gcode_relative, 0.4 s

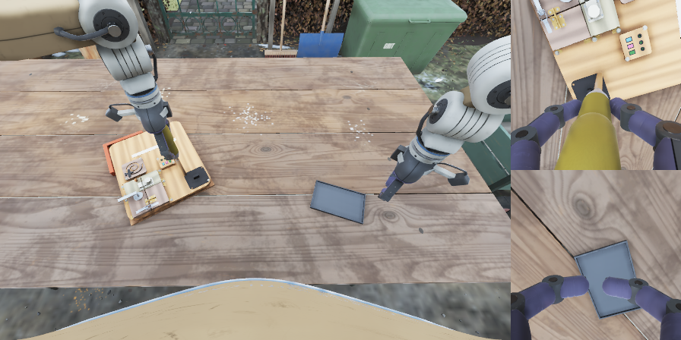R 338 -320 115, -1 0 -100, -77 64 0, 11, tips 0 -14 130, 0 13 131. L 439 217 150, -5 0 -100, 97 23 -5, 24, tips 0 20 146, 0 -20 147. Base. Head 0 57. Camera 93 -1 585, 54 0 -84, 0 -100 0

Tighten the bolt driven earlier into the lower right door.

T1 G91 G1 X0.1 Y0.3 Z0.1 A0.0 B0.0 C0.0 S10.8
T2 G91 G1 X0.2 Y-0.4 Z1.5 A0.5 B-1.0 C0.0 S9.8
T2 M100 (thumb) 0.0 3.2 1.4
T2 M100 (index) 0.0 -6.7 2.4
